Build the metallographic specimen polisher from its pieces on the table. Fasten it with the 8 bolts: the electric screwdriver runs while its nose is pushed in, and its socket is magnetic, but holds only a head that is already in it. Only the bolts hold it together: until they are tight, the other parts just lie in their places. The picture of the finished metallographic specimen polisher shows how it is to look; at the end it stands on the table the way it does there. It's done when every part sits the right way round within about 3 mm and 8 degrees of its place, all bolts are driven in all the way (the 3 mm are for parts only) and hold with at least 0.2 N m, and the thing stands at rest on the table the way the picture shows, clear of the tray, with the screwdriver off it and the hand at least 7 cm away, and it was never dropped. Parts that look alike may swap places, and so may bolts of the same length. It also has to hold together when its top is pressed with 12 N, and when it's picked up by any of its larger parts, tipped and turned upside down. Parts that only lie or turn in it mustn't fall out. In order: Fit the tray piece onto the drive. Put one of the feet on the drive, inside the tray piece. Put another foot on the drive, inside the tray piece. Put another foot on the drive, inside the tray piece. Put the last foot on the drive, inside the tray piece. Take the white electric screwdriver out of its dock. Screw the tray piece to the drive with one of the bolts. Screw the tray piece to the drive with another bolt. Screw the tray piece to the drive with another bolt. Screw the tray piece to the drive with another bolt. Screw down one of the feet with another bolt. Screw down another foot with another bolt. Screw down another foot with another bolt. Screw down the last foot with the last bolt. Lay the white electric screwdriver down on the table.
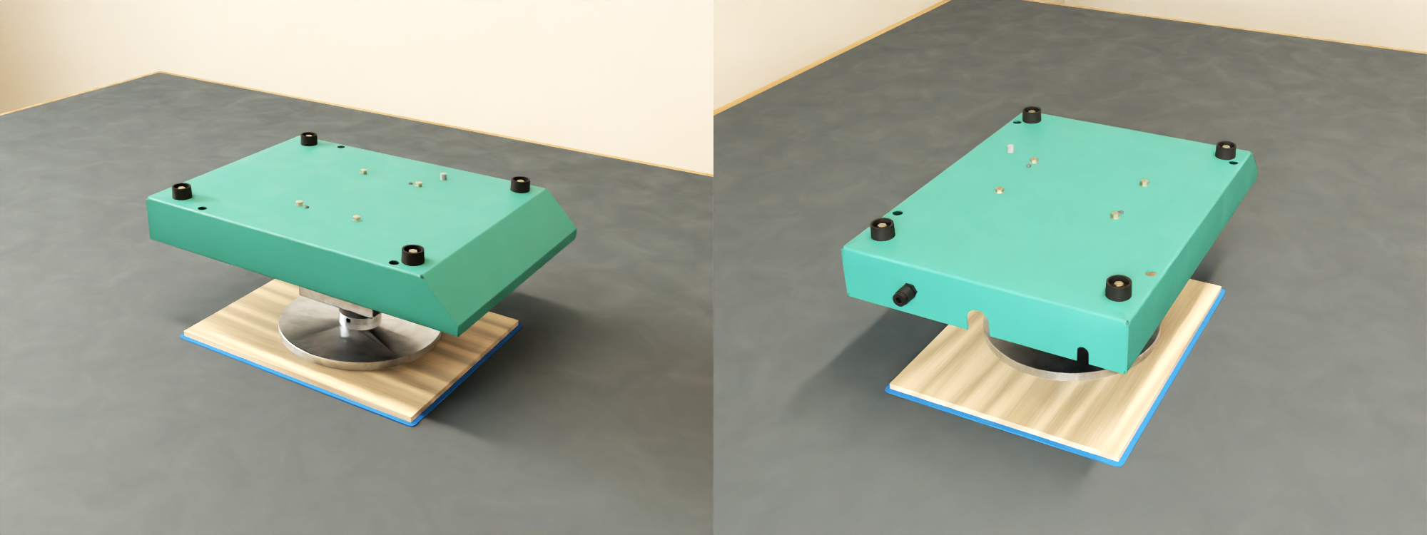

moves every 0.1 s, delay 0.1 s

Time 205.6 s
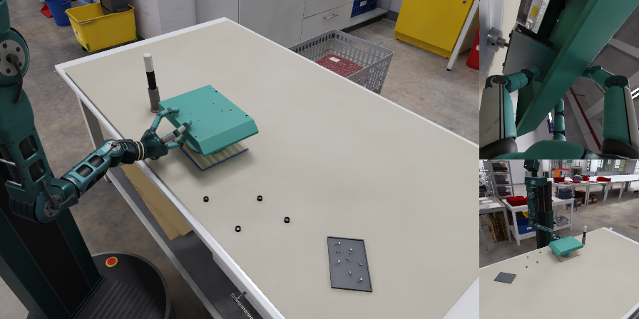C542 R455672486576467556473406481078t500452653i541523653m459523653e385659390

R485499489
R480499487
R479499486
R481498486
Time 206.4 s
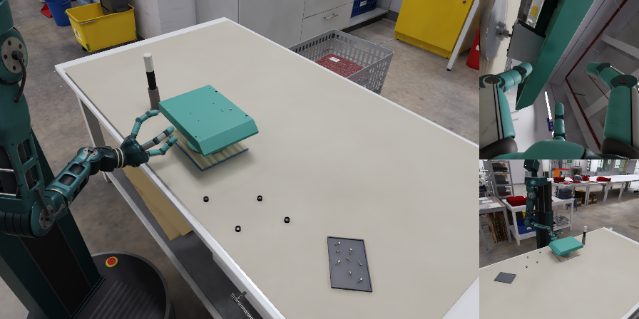C542 R443671477576467556473406481099t500442653i550529653m450529653e386656378

hold
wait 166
Rt500496500i504502500m496502500
Rt500487501i511506501m489506501
Rt500481501i518510500m482510500
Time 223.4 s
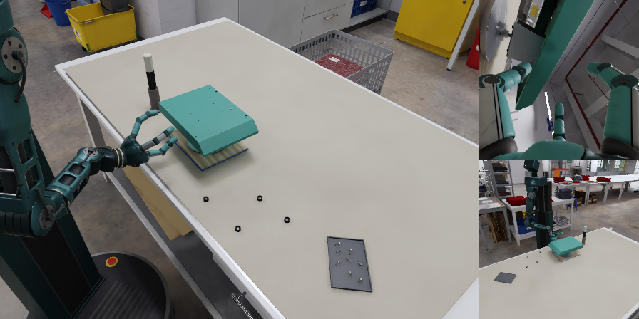C542 R443672477576467556473406481104t500440653i552530653m448530653e386656378

Rt500478499i518511499m482511499
Rt500487499
Rt500494499
hold
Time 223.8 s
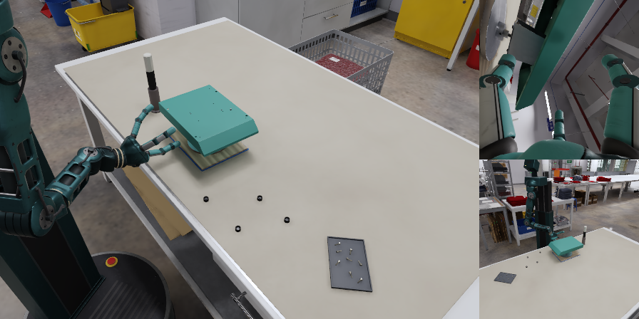C542 R443672477576467556473406481148t500416653i572541653m428541653e386656378

hold
hold
hold
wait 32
R500500500500501501500t500505500i496498500m503498500
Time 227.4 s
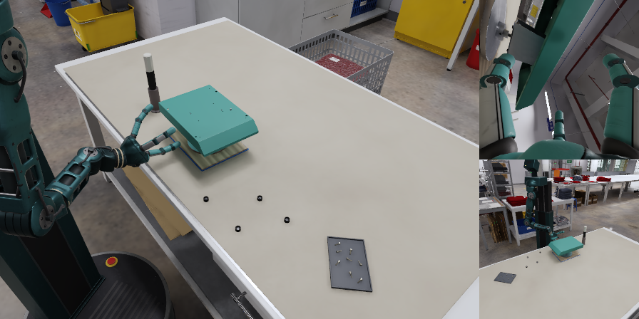C542 R443672477576467556473406481148t500416653i572542653m428542652e386656378

R501500499501502502500t500503501i496498502m504498502
R502500497503503503500t500507502i491495503m510494503
R505500494504504505500t500511503i485491504m516491504
R507500492506506507500t500509502i488493503m512493503
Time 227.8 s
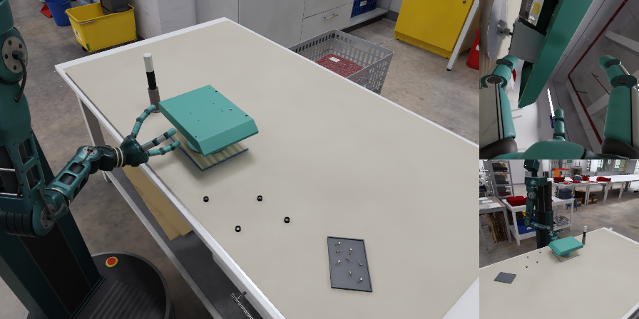C542 R444672476579468552476405479136t500422654i566538655m435538655e386657378

R508500490508509508500t500510501i487492501m513493501
R508500488509510510500t500504500i495497500m505497500
R509500487509511511500t500507499i492495499m508495499
R509500487509511511500i496498498m504498498
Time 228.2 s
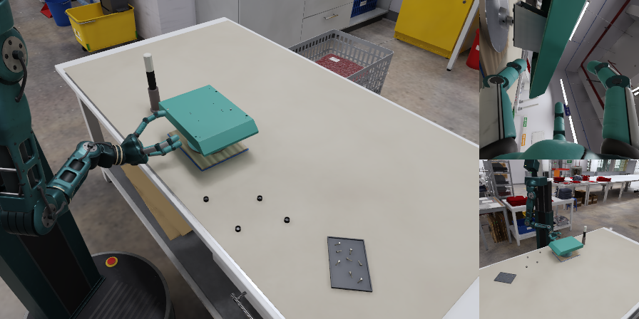C542 R448672470589474538485406471108t500433656i552530657m448530657e386657379

R508500487510511511500t500509499i491495498m509495498
R508501487510512511500t500508498i494497498m506497498
R508501487510512510500t500514498i488493497m512493497
R508501487510512510500t500513498i490494497m510494497
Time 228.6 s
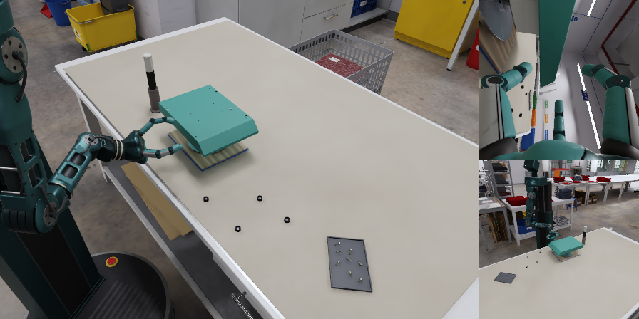C542 R451673464597486518495409459087t500444654i543525654m457525654e386657381

R508502487510512511500t500516497i486492496m514492496
R507502487510512511500t500503500i503502500m497502500
R507502486510512510500
R506502486510511510500t500499499i505503500m495503500
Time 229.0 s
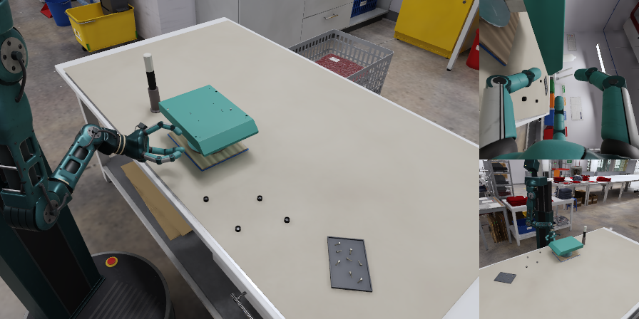C542 R455674458600501499500416446065t500457652i535520652m466520652e386658383

R506503486511511510500t500505498i495497498m505497498
R506504486511512510500t500510498i488493497m511493497
R506504486510512510500t500512497i484491495m515491495
R506504487510512510500t500507498i491495497m509495497
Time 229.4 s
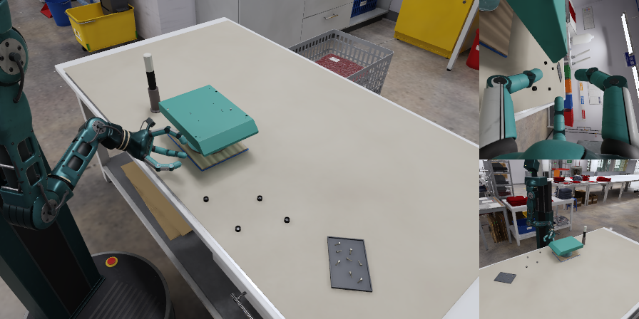C542 R458676451597517483502426433054t500463650i530517650m470517650e385658385

R506503487510512510500t500506498i493496497m507496497
R506503487511512509500t500500499i500500499m500500499
R506504487511512509500t500502498i498499498m502499498
R506504487511512510500t500499499i502501499m498501499
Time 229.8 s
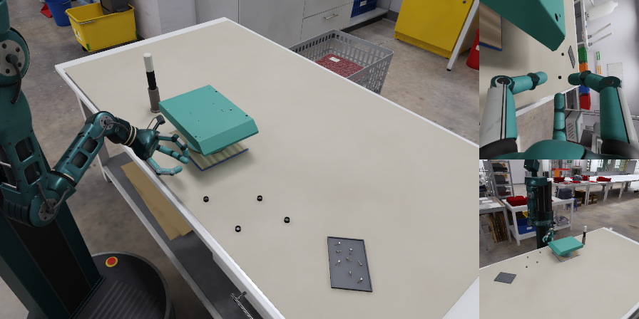C542 R460678445589535471498438422038t500469648i522513646m478513646e384658387

R506504487510512510500t500502498i498499498m502499498
R506504488510512509500t500502498i498499498m502499498
R505504488511512509500
R505505489511512509500t500502497i498499497m502499497
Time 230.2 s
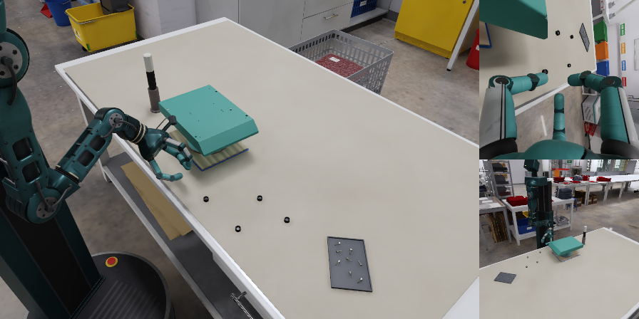C542 R462680439577552462492450414035t500471646i521512644m479512644e383659391

R506505489511511509500t500505495i490494485m511494485
R506505489511511509500t500510489
R506505489511512509500t500509488i494497491m506497491
R506505490511512509500t500505492i500500499m500500499
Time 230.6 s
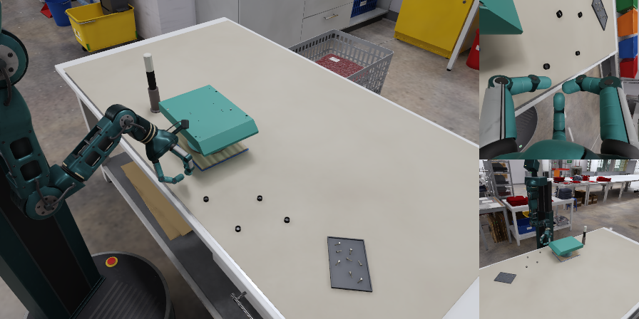C542 R464683434561569461482464409014t500480637i512507631m489506631e383659394

R506505490511512509500t500501497
R506505491511512509500t500499501
R505506493511512508500t500495505i508505506m492505506
R506506495512511508500t500495505
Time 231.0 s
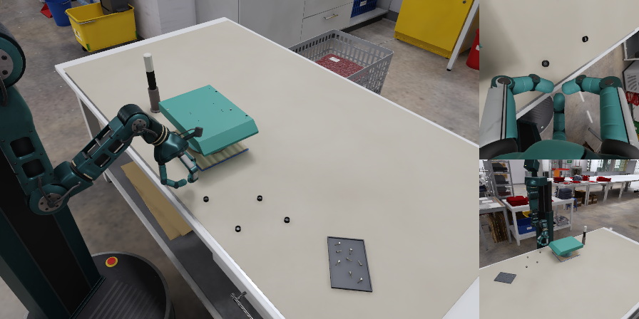C542 R466686430544582464469476408015t500481632i512507631m488507631e386659398

R507506496512511509500m493504504
R508506496511511509500
R509506498511511509500
R509506501512511509500
